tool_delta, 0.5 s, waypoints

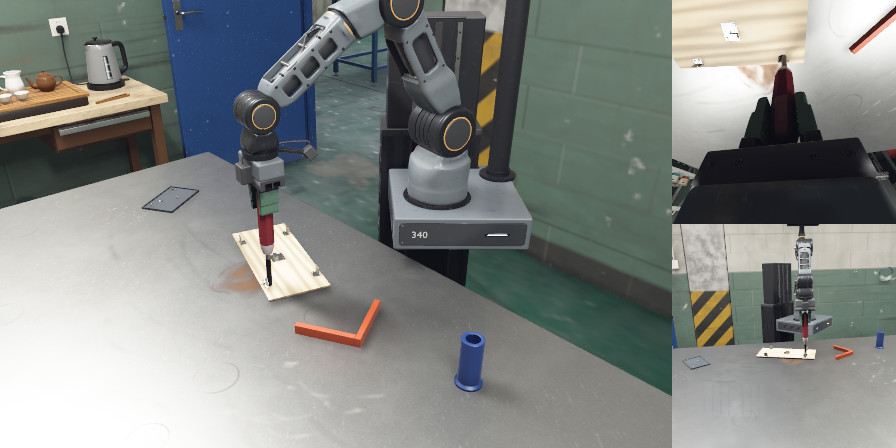R -150 512 1057, 1 100 0, 52 -1 -86, 28. Base. Camera 1477, -1 47 88, 100 2 0

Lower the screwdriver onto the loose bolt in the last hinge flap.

R498501500501501500472 B500500500
